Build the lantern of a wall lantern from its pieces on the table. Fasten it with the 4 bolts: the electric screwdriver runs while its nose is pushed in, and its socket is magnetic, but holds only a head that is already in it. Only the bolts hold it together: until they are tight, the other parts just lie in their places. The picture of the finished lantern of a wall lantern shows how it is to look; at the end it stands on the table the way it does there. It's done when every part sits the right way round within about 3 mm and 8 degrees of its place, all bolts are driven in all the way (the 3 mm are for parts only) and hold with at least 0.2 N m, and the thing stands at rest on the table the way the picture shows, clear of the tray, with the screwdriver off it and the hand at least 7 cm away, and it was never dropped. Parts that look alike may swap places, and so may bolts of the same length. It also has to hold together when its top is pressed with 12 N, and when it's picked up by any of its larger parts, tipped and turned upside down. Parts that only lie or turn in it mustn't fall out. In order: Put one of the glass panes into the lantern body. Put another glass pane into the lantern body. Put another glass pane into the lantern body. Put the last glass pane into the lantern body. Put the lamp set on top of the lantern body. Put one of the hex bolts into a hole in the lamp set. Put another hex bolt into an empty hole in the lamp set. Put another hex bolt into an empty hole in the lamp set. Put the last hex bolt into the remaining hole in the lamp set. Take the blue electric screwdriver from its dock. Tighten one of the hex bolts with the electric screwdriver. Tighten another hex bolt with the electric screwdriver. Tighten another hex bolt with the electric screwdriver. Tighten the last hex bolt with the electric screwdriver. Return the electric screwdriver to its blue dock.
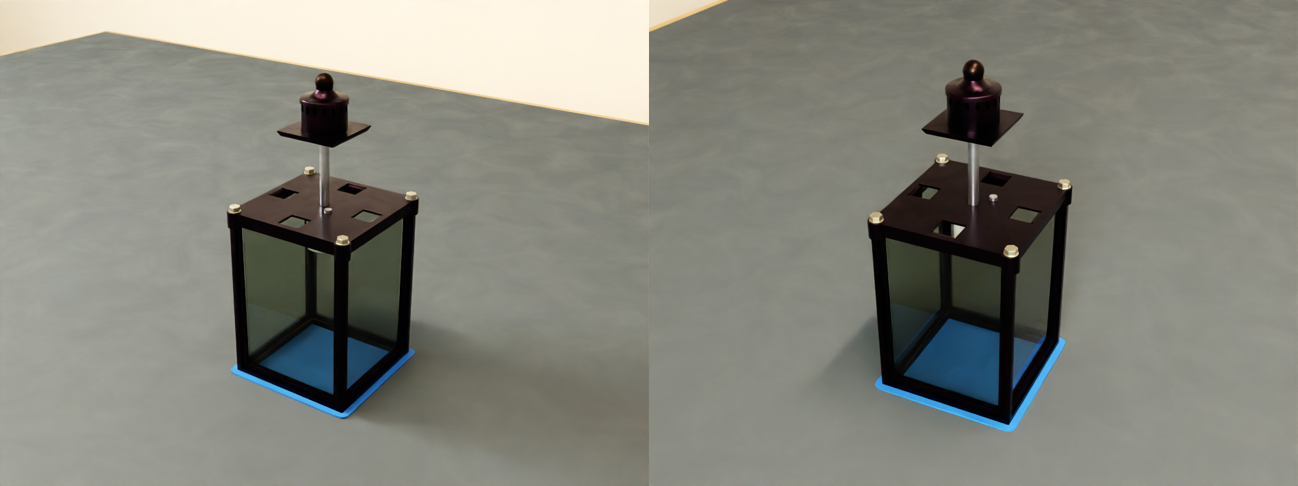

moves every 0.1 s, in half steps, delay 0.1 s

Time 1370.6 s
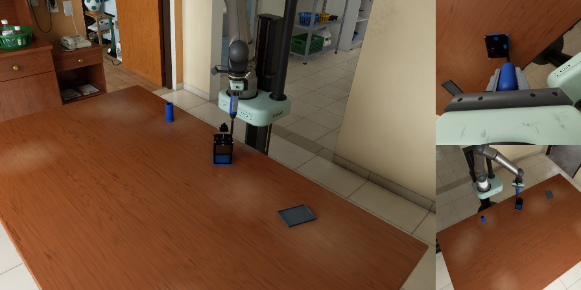C532 R527653570498600499497501600031e524548647

hold
hold
hold
hold
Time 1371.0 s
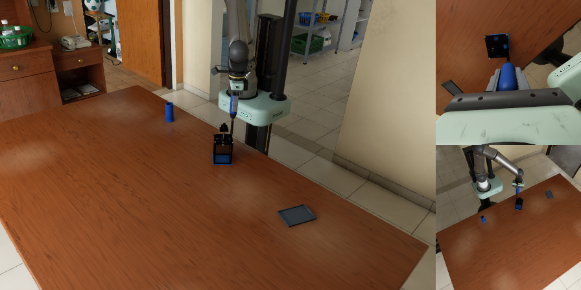C532 R527653570498600499497501600031e524548647

hold
hold
hold
hold
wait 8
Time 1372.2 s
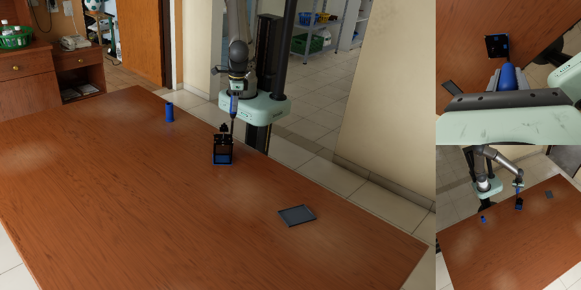C532 R527653570498600499497501600031e524548647

hold
R502502500
R502506500e502510500
hold
hold
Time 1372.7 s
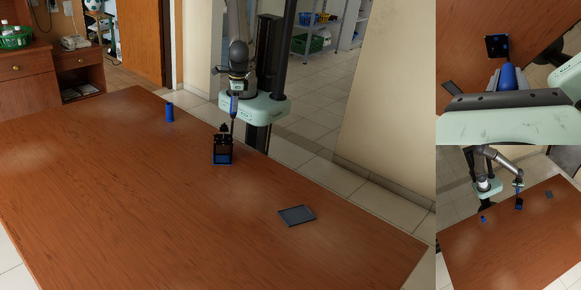C532 R528654570497600499497501600031e525550648

R500502500
hold
hold
hold
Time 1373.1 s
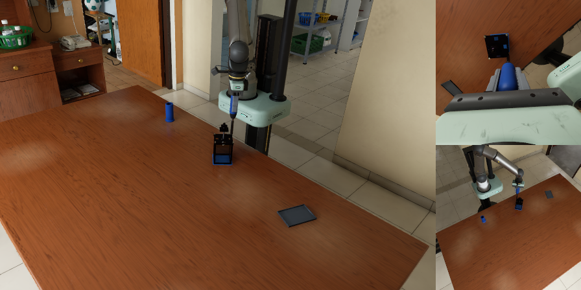C532 R528654570497600499497501600031e525549648

hold
hold
hold
hold
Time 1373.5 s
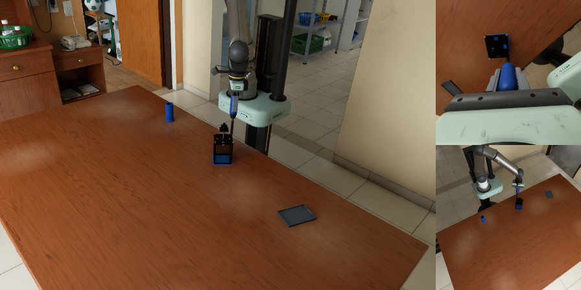C532 R528654570497600499497501600031e525549648

hold
hold
hold
hold
